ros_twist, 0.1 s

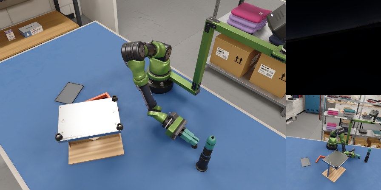R 181 383 35, -17 96 -24, -98 -18 -1, 6. Camera 737 625 913, -49 -49 -72, -72 70 1

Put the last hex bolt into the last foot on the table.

twist: {linear: {x: 0.000, y: 0.000, z: 0.000}, angular: {x: 0.00, y: 0.00, z: 0.00}}
gripper: {position: 0.022}
